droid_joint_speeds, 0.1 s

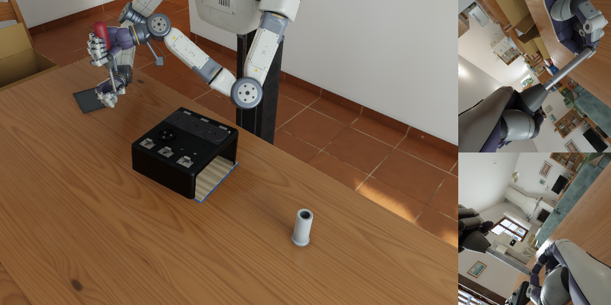R joints 22 40 -55 95 43 20 94, 544 -53 922, 15 97 17, 99 -15 0, 0, tips 18 39 106, 19 52 108, 7 45 63, -10 43 56, -22 42 51. L joints 39 10 -51 113 -5 -59 -56, 603 -53 1072, 99 14 -9, -13 98 17, 0, tips 37 -66 101, 20 -35 72, 6 -33 72, -8 -28 68, -21 -28 66. Torso joints 705. Base. Camera 1078 919 1611, -55 -50 -66, -67 74 0

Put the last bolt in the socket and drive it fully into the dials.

[0.00, 0.00, 0.00, 0.00, 0.00, 0.00, 0.00, 1.00, 0.000, 0.000, 0.000, 0.000, 0.000, 0.000, 0.000, 0.000, 0.000, 0.000, 0.000, 0.000, 0.000, 0.000, 0.000, 0.04, -0.03, 0.00, 0.02, 0.02, -0.06, -0.01, 1.00, 0.000, 0.000, 0.000, 0.000, 0.000, 0.000, -0.014, 0.000, -0.010, -0.014, -0.001, 0.000, 0.000, 0.000, 0.000, 0.000, 0.000, 0.000, 0.00]
